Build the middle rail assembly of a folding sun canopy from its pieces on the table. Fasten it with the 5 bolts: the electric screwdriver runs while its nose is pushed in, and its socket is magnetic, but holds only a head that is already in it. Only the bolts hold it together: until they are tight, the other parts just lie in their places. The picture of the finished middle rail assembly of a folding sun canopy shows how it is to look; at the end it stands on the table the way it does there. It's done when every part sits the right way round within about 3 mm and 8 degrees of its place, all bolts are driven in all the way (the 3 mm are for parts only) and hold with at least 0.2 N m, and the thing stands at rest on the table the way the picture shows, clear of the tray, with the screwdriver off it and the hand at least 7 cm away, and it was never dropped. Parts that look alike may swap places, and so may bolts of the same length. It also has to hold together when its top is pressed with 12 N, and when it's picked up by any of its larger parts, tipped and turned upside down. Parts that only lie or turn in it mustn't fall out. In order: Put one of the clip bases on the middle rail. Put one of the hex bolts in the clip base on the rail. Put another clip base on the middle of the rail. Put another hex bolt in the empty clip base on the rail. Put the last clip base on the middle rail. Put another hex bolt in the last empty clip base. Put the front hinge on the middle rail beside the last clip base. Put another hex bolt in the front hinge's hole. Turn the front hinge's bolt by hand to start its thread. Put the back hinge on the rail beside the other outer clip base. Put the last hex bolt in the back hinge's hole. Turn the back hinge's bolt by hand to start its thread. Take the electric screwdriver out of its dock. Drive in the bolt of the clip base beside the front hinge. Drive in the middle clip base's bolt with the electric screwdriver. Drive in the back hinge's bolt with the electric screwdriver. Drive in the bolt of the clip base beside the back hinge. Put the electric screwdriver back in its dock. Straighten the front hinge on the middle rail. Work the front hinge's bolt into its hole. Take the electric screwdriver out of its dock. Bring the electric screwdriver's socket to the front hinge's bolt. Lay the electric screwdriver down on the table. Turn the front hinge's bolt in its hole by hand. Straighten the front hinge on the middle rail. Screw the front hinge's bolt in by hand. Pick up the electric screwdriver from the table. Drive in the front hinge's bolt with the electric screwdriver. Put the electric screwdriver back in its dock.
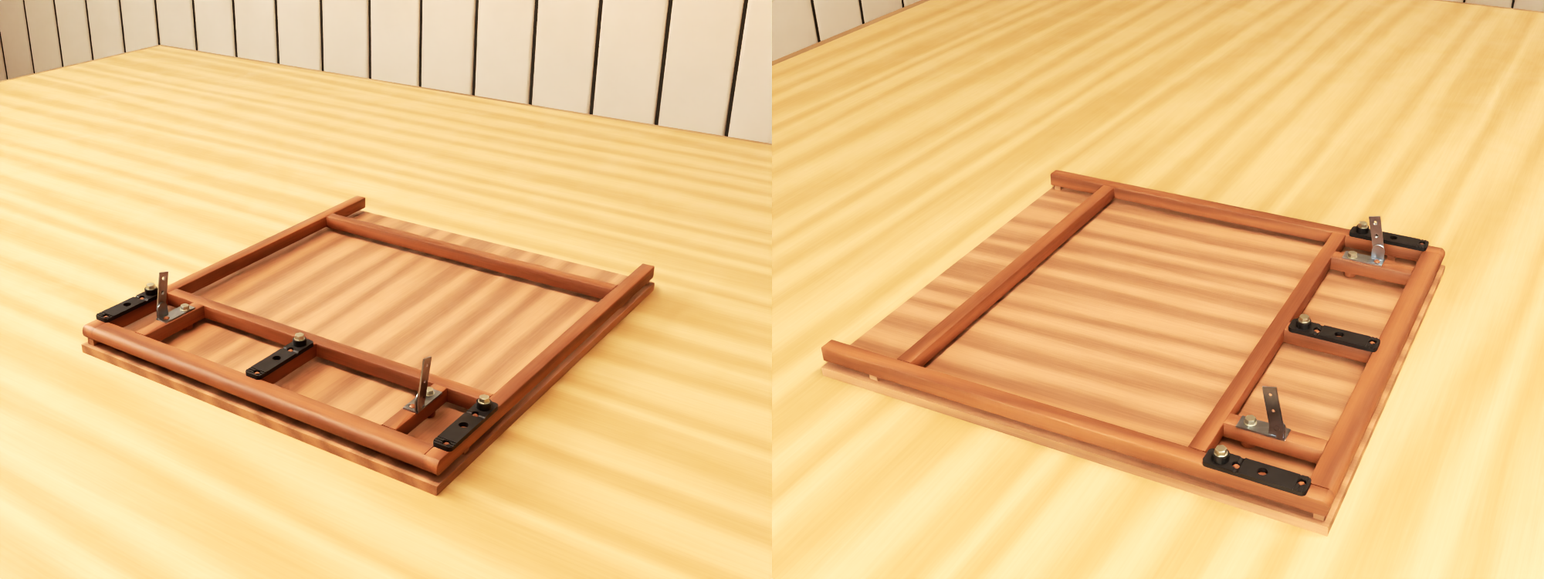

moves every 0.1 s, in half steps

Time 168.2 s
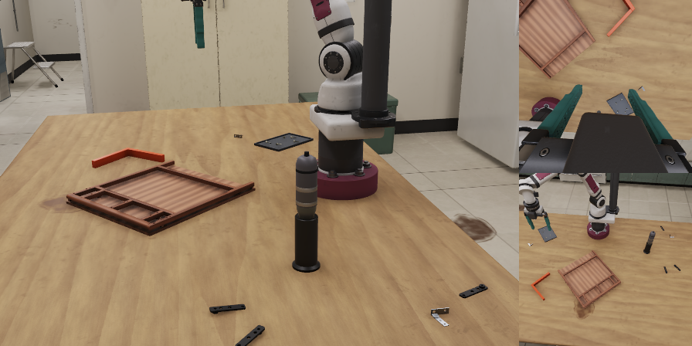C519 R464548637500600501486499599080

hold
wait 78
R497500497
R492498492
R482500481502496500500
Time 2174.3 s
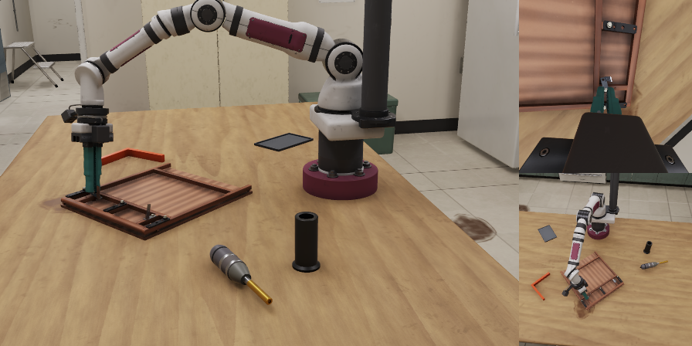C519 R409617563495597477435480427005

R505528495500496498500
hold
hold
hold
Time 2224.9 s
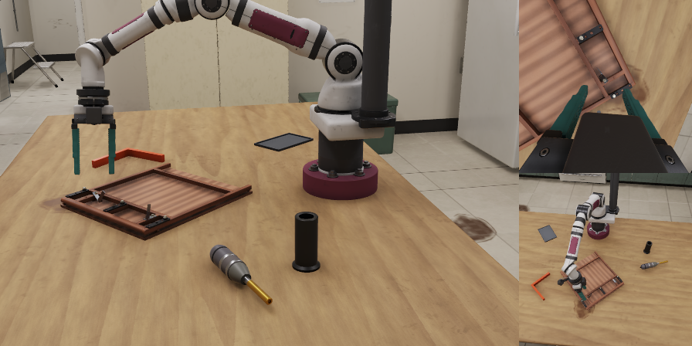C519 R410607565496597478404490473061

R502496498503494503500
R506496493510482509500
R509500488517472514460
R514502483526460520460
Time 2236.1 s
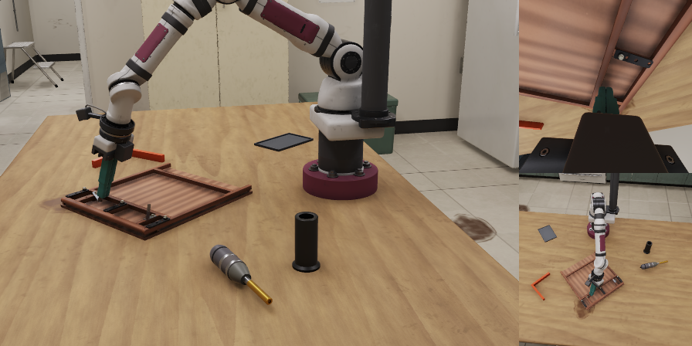C519 R415617557469594516452500412000

hold
hold
hold
hold
hold
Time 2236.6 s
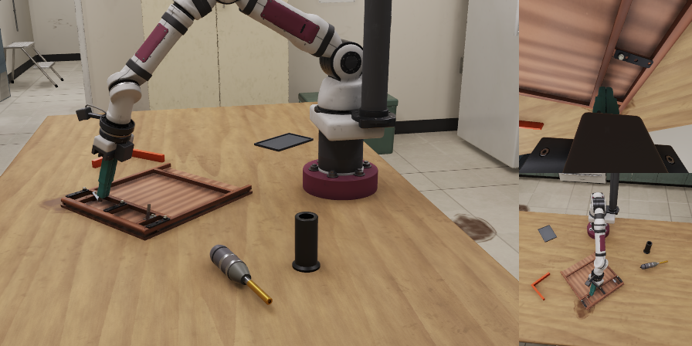C519 R415617557469594516452500412000

hold
hold
hold
hold
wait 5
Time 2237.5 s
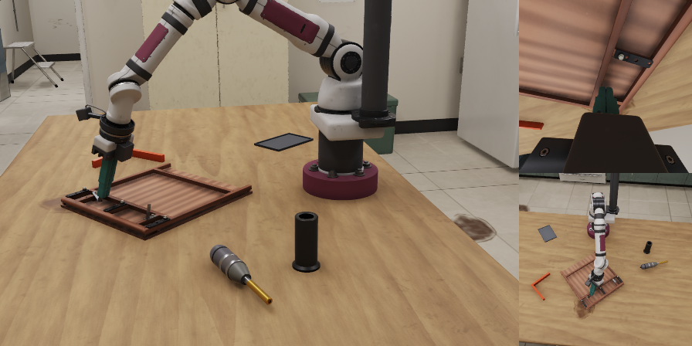C519 R415617557469594516452500412000

hold
hold
hold
hold
hold
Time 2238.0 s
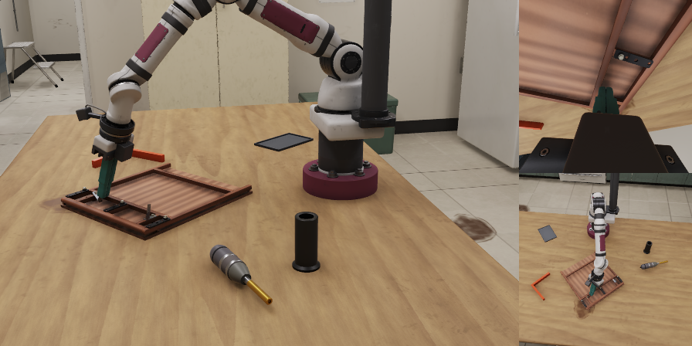C519 R415617557469594516452500412000

hold
hold
hold
R500498500500500498500
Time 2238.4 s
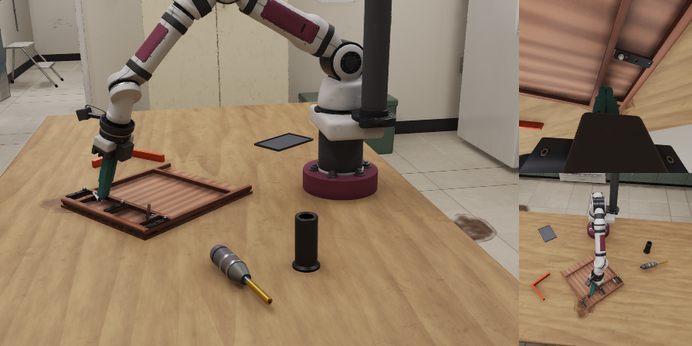C519 R415617557470594516453500412000

R500496500499500496500
R498496500496500491500
R498494500494500490500
R498494502494502488500
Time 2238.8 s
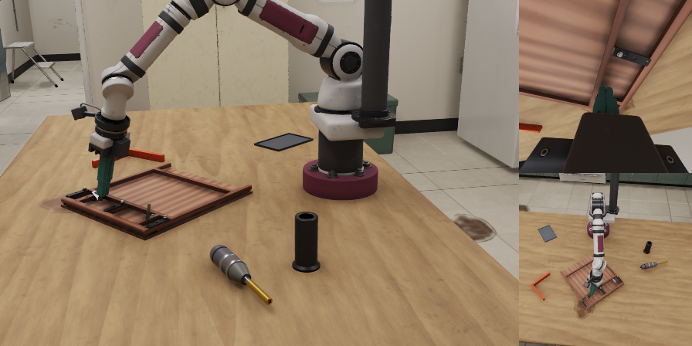C519 R415616557476596514452500412000

R498494502492502488500
R498494502492502488500
R496494501494502488500
R496494499494504490500
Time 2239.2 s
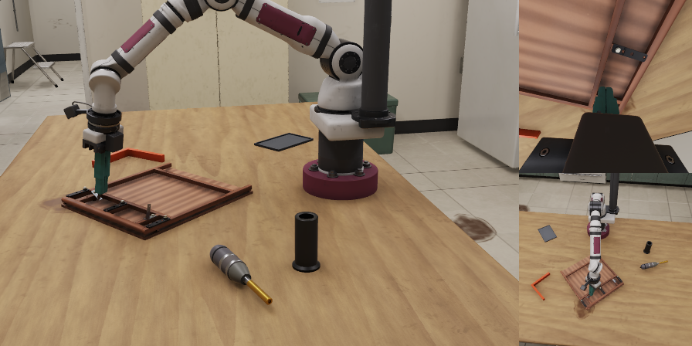C519 R414615557485598509451500413000

R496494499494506490500
R496494499494506490500
R496494501494506490500
R496494501494506492500
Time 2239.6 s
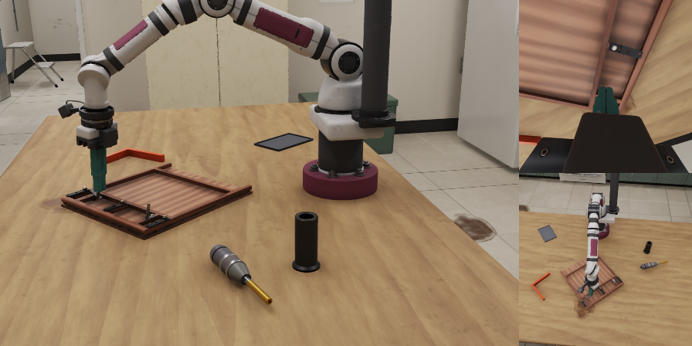C519 R414614557492600505447500415000

R496494499495506493500
R497494497495508493500
R497492497495512493500
R496492499495514495500
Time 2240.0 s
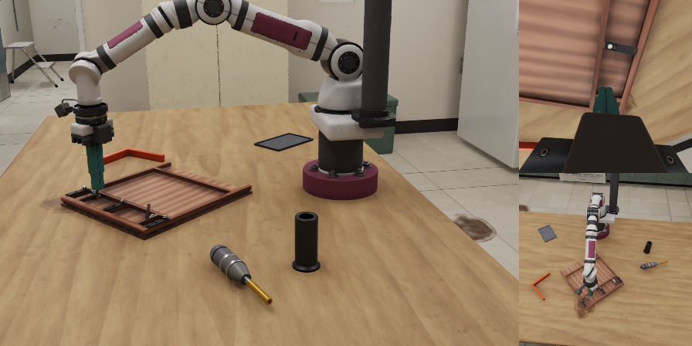C519 R413613557498600502441500419000

R494494499495516495500
R492494498495518495500
R492494498495520497500
R494496499497518497500
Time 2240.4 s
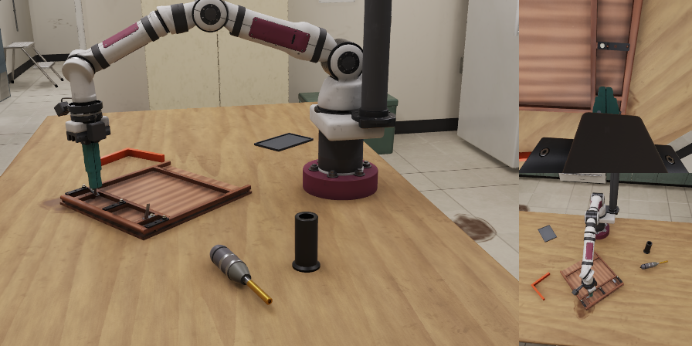C519 R412612557502600498431500428000

R496496499498514498500
R498498500500508500500
hold
hold
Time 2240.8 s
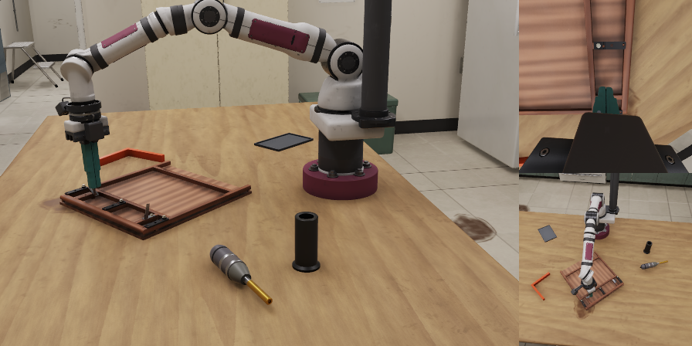C519 R412612557502600497427500431000

hold
hold
hold
hold
hold
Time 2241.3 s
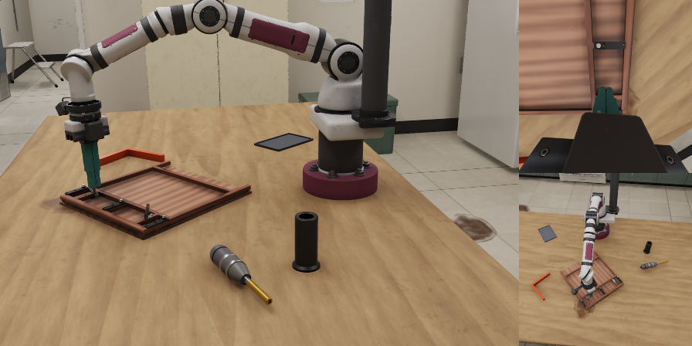C519 R412612557502600497427500431000

hold
hold
hold
hold
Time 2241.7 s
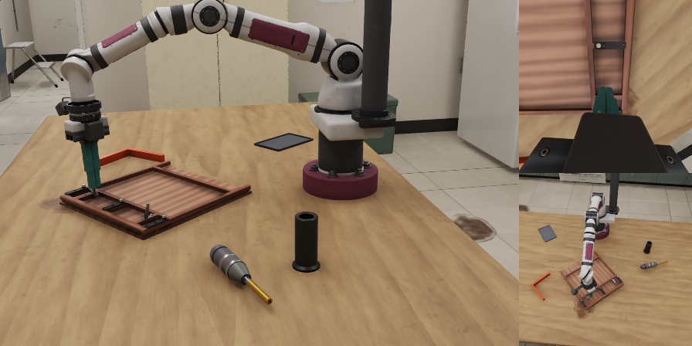C519 R412612557502600497427500431000

hold
hold
hold
hold
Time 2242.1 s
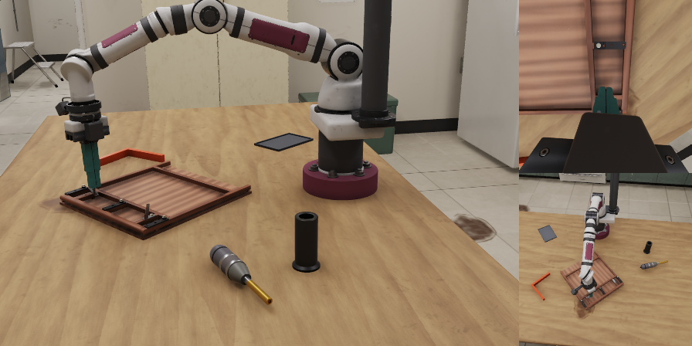C519 R412612557502600497428500431000

hold
hold
hold
hold
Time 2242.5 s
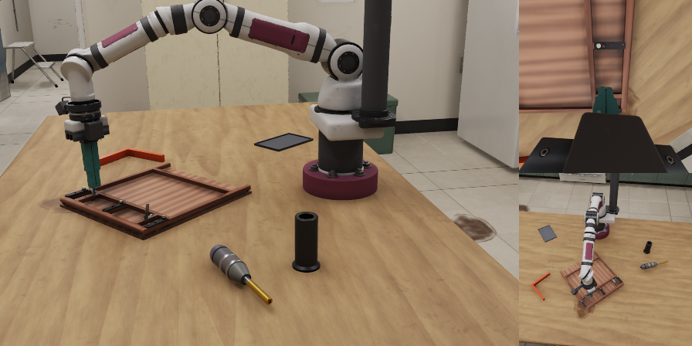C519 R412611557502600497427500431000

hold
hold
hold
hold
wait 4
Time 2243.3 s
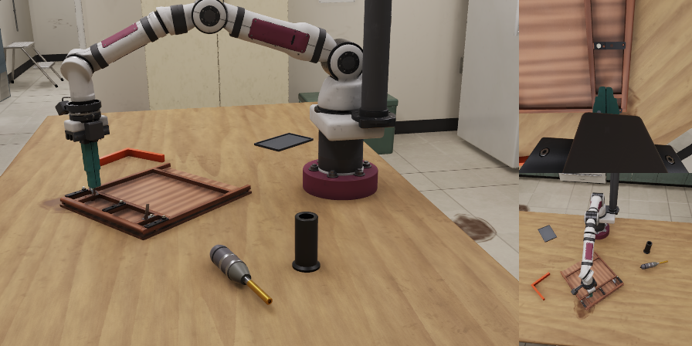C519 R412611557502600498427500431000

hold
hold
hold
hold
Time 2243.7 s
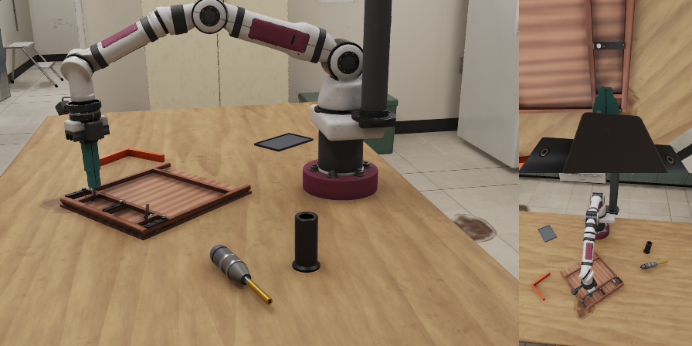C519 R412611557502600498427500431000

hold
hold
hold
hold
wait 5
